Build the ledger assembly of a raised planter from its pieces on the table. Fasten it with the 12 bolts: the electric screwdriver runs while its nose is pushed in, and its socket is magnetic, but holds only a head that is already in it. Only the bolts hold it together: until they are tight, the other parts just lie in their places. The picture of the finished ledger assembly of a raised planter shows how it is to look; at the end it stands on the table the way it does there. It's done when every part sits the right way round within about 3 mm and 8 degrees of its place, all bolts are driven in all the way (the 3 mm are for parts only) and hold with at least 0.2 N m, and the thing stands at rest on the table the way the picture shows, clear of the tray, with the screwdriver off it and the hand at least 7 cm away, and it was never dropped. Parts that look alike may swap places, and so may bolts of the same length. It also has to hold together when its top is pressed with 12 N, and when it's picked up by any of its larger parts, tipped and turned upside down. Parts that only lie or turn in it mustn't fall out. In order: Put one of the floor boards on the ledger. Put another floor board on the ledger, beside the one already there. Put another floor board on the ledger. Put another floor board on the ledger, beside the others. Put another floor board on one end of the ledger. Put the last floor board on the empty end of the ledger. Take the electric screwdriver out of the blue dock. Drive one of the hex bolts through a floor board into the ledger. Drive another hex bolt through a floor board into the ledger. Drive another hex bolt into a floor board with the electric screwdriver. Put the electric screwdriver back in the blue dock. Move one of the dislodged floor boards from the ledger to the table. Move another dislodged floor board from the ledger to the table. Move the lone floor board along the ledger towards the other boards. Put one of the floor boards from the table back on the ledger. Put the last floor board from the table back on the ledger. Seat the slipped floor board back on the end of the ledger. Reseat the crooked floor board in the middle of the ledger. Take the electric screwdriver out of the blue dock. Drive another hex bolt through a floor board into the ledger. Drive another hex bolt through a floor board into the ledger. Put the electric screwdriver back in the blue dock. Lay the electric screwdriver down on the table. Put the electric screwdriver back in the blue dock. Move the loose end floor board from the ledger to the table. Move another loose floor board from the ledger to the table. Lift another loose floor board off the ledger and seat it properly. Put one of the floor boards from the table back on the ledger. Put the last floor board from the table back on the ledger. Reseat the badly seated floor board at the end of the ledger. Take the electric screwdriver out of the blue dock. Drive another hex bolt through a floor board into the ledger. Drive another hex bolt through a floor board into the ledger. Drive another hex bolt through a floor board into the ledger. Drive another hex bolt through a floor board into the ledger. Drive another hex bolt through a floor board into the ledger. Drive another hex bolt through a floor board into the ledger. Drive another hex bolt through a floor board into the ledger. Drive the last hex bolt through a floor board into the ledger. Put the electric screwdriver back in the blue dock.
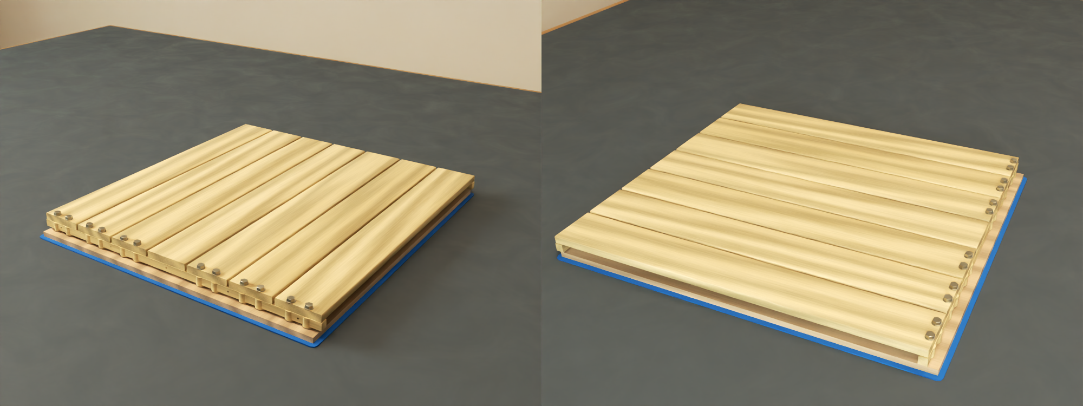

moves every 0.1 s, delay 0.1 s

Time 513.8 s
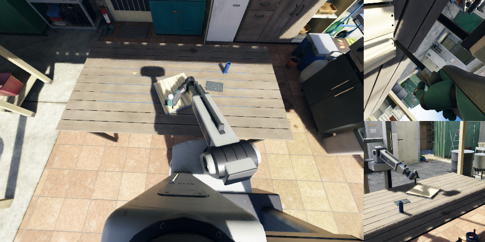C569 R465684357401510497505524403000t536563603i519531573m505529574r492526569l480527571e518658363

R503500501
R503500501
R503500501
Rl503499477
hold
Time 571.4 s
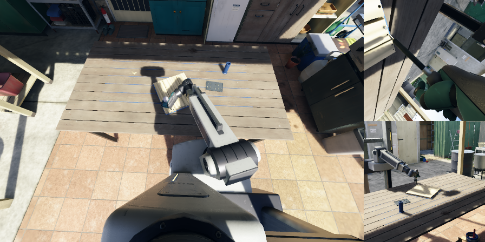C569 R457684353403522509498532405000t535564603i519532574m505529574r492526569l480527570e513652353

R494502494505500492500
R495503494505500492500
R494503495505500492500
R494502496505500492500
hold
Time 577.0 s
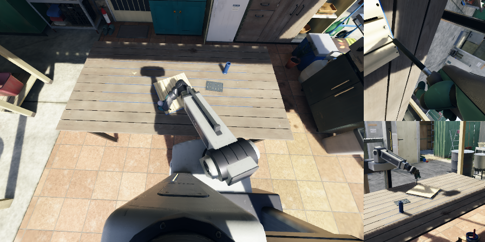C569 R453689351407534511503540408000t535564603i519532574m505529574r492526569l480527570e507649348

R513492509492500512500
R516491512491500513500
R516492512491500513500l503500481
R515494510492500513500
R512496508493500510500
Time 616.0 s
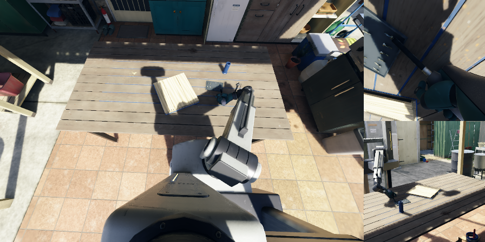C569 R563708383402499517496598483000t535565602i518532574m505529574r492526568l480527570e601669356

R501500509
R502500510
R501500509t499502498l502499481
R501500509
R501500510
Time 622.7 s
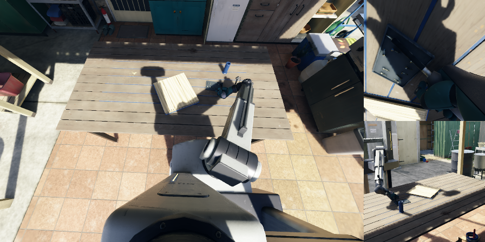C569 R565708397402499518496598483000t534565602i518532574m505529574r492526568l480527570e603670370

R496499503499504500500t499502498
R498499503499503501500
R498499503499502500500
R498498502499502500500
R499498502t499502500l503500480
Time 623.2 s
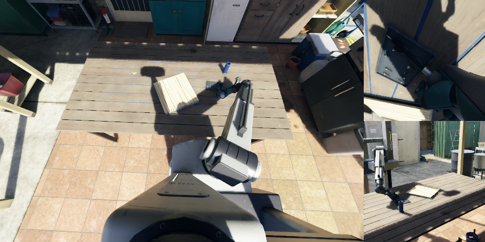C569 R563707399403499523495598482000t534566601i518532574m505529574r492526568l480527570e601669368

R500499502
R500499502
Rt498502499
R501499501r499502486
hold
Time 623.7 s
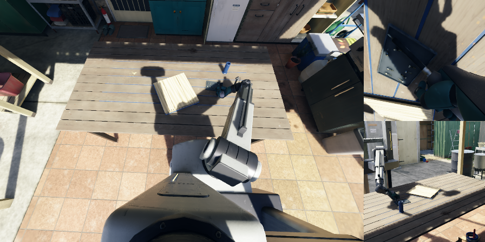C569 R563707399403499524494598482000t534566602i518532574m505529574r492526568l480527570e601669369

hold
R500500501
hold
hold
Rt499501499l502499480
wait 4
R500499500
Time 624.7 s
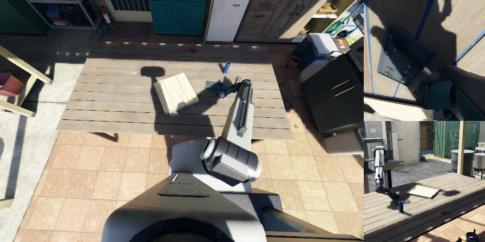C569 R563707399403499524494598482000t534565601i518532574m505529574r491526568l480527570e602669369

R500498498
R499496495
R499494492t498502500l503500480
R501494489
R502496486r500502486
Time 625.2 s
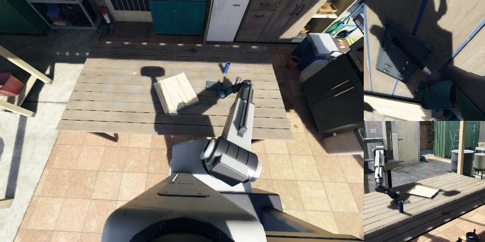C569 R563704395403499524494598482000t534565602i518532574m505529574r492526568l480527570e601667365

R501498489
hold
hold
hold
Rt499502498
hold
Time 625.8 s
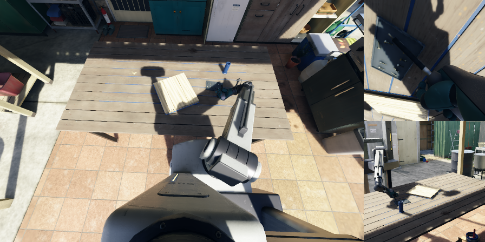C569 R563704393403498524494598482000t534565602i518532574m505529574r492526568l480527570e601666362

hold
Rl502499480
Rr499502486
hold
hold
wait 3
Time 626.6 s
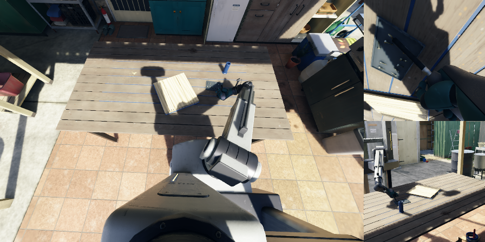C569 R563704393403498524494598482000t534566601i518532574m505529574r492526568l480527570e601666362

R500499498500498498500t498501500
R499497494500493495500
R497496490500489492500
R495497489501486490500
R493499488501484490500
R492501487501484490500t499502499
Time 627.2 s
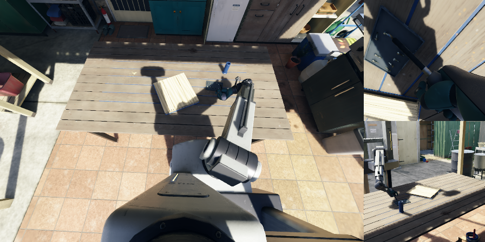C569 R561703386401512504511598484000t534565602i518532574m505529574r492526568l480527570e597660365

R492501486501484490500l503500480
R491500487501483490500
R491500488501483490500
R490500488502483491500
R490501488502484491500
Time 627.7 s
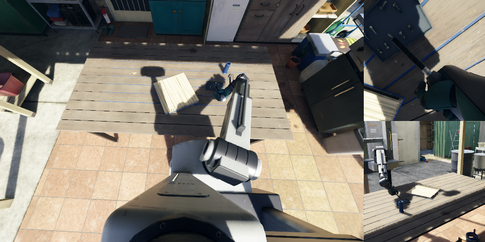C569 R557705378408529474531595494000t534565602i518532574m505529574r492526568l480527570e586655368

R490501489502484491500r500502486
R490500489502483491500
R489498490502483491500t499502499
R489498491502483491500
R490498493502483491500
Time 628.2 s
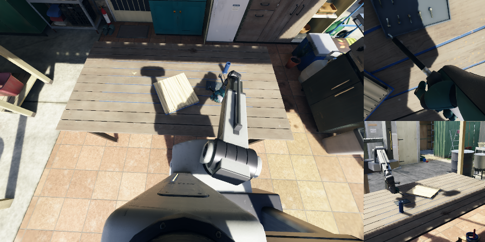C569 R552705371426544449546588510000t535565602i518532574m505529574r492526568l480527570e571650368

R490498493502484492500l502499480
R490498493502483492500t499502499
R490497493502483492500
R489496494502484492500
R489496495502483492500r499502486
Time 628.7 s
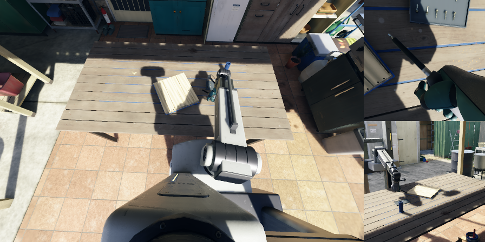C569 R547704366452555432553580528000t535565602i518532574m505529574r492526568l480527570e556646367

R489497496502483492500
R488497496502483492500
R488497497502483493500t500502499
R487496498503483493500
R486495498503483493500
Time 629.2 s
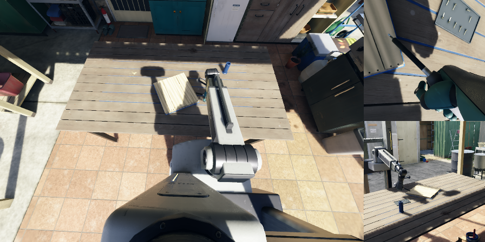C569 R542703364482562424552572546000t535565602i518532574m505529574r491526568l480527570e539643363

R485494498502483492500
R485494499502483492500l503500480
R484494499502483493500
R483494499502484493500t499501499r500502486
R483493499503484493500
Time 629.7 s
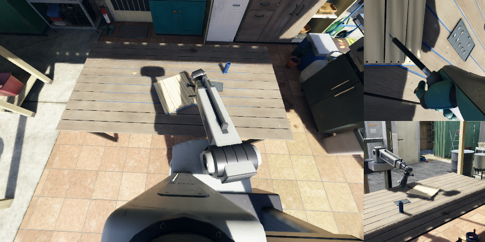C569 R534700363519565427542562566000t536565602i518532574m505529574r492526568l480527570e521641358

R482493499503483493500
R482493499502483492500
R481493500502484492500
R480493501502484493500
R479492501503483493500
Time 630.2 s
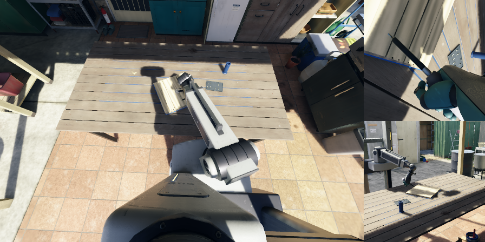C569 R525696363547563439529554579000t535565601i518532574m505529574r492526568l480527570e504640349

R479492500503483492500
R478492499503484492500
R477493499502484492500l502499481
R477493500502484492500r499502486
R477493500503484492500
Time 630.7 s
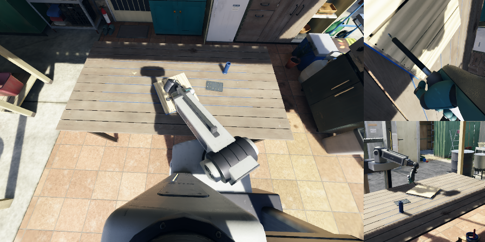C569 R512692364575555463509547588000t535565601i518532574m505529574r492526568l480527570e488641339

R477493500503484493500
R477493499503484492500
R478493499503485492500
R478493498503485492500
R479494498504484492500
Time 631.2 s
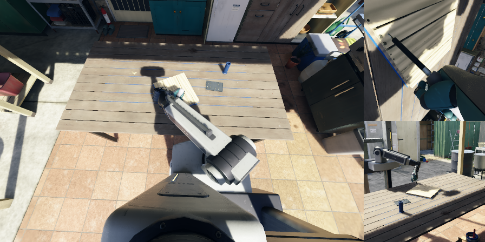C569 R501688364589544488491542590000t535565601i518532574m505529574r491526568l480527570e476643328

R481496498504486492500
R484498499503488493500
R489499500502492496500t498502500
hold
hold
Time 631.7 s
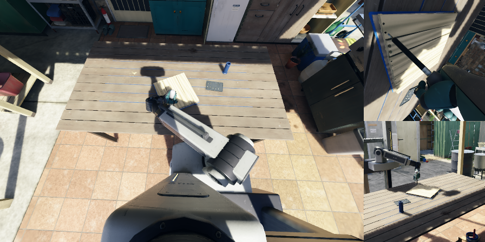C569 R497689360594532510477538589000t535565602i518532574m505529574r491526568l480527570e475650317

R501500501t499502499l503500480
Rr500502486
hold
Rt499502498
hold
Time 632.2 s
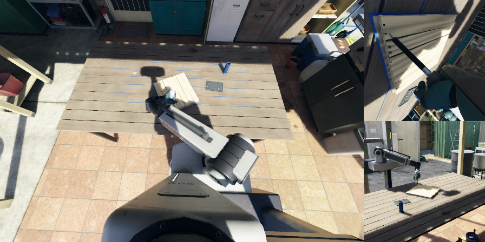C569 R493686364594533510477538589000t535566601i518532574m505529574r492526568l481527570e471647320

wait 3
R500502500
R500504498499500501500l502499481
R500504498
R500503499
R500502500500501501500
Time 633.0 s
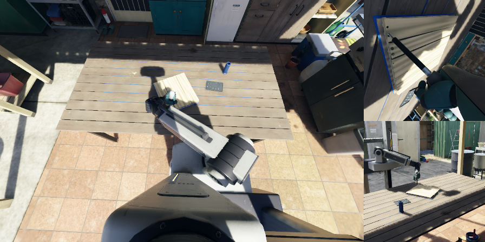C569 R496691359594533510477539589000t535566601i518532574m505529574r492526568l480527570e475651316

R501501501t499501500r499502487
hold
R501500501
R501501501
hold
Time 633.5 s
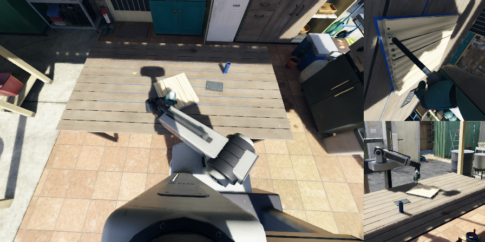C569 R492688363594534509477539589000t535565602i518532574m505529574r491526568l480527570e471648320

R501500501
R500500501
hold
hold
hold
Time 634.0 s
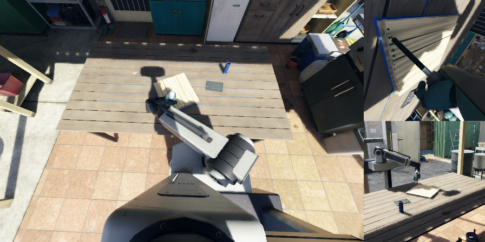C569 R492688363594534509477539589000t535565602i518532574m505529574r491526568l480527570e470648320

hold
Rr500502487
R500499500
R500498500t499501499l503500480
R501498501
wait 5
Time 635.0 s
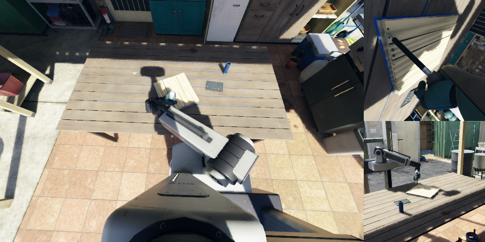C569 R492688363594533509478539589000t535565601i518532574m505529574r492526568l481527570e470648320

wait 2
Rt499502499
R502500501
R504500502500500500500l502499481
R504500502
R503500502
Rt499501500
R501501501
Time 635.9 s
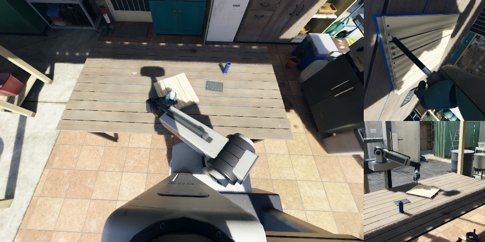C569 R493688363594533509478539589000t535565601i518532574m505529574r492526568l480527570e471648320

R501501501
R501501502
R502501502r499501487
R502501502
R500498499503499497500
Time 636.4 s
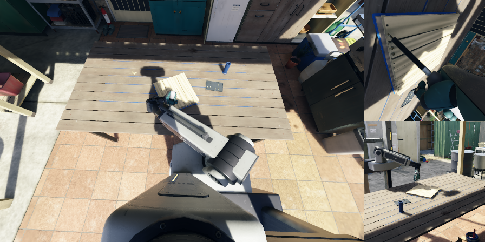C569 R494689364594534509477539589000t535565602i518532574m505529574r492526568l480527570e472648321

R496493494507499493500
R492490489511500490500t499502499
R489490488512501489500
R488492488511500489500
R489494488510500489500l503500481
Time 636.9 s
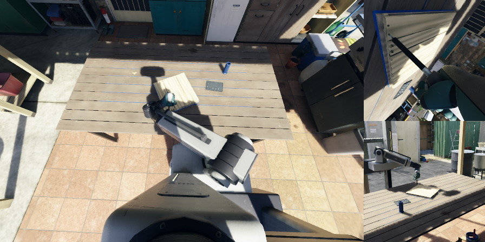C569 R494687356598517514482527595000t535565602i518532574m505529574r491526568l480527570e468658310

R492495491508501492500r500502487
R496499496503501496500
R500501500
R501501502
R501500503
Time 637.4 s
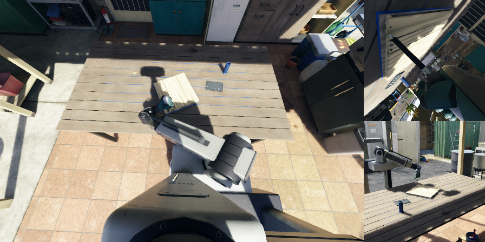C569 R491686352599506514485520597000t535565602i518532574m505529574r492526568l481527570e465663307

R501500503
R502500503
hold
hold
Rl502499481
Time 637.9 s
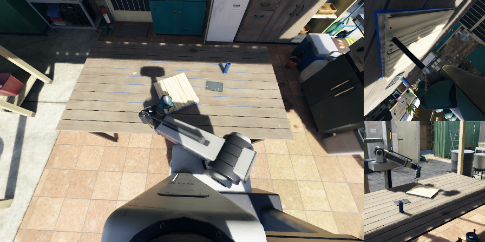C569 R491686353599506514485520597000t536565601i519532574m505529574r492526568l480527570e465663308

hold
Rt499502498
hold
hold
hold
hold
Rt500501500
hold
hold
hold
hold
hold
hold
Rt499501500l503500481
hold
hold
hold
hold
Rt498502499
Rr499501487l502499481
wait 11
Rt499502498
Rr500502488
hold
hold
hold
hold
Rt499501500l503500481
hold
hold
hold
hold
Rl502499481
hold
hold
R500500502t499501500
hold
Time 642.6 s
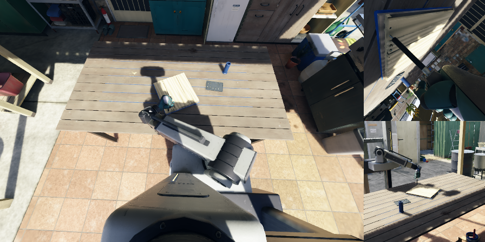C569 R491686353599506514485520597000t535565601i518532574m505529574r492526568l480527570e465663308

R500500502
R500500502
hold
hold
hold
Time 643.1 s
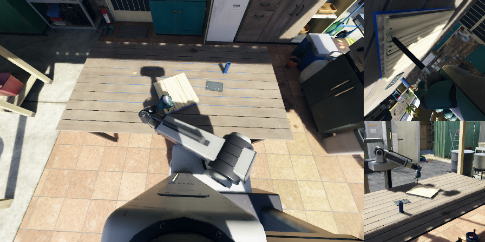C569 R491686354599506514485520597000t535566601i518532574m505529574r492526568l480527570e464663309

Rt499502499
hold
Rr499501488
hold
hold
hold
Rl503500481
hold
hold
hold
hold
hold
Rl502499481
hold
hold
hold
hold
Rt499502498
Rr500502488
hold
Rt499502499
hold
Rl503500481
Rt499502500
hold
hold
Rt499502499
hold
Rl502499481
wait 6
Rt498502498
hold
hold
R502500501t499501499
R502500502
R501501502
R501502501
R501502501
R502503501
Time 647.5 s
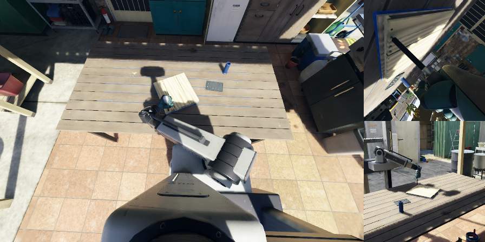C569 R491687354599506514485520597000t535565601i518532574m505529574r492526568l480527570e465663309

R502503501t499501500
R502503501l503500481
R501504501
hold
hold
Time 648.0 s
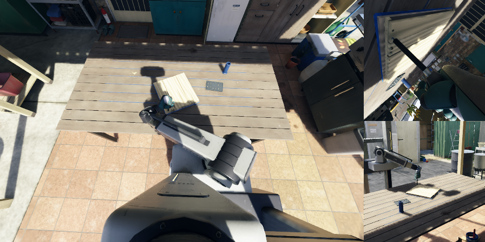C569 R487685358599507514485520597000t535565601i518532574m505529574r492526568l480527570e461661312

R501503500l502500481
R502503500t499501500
Rr499501487
R501503501
hold
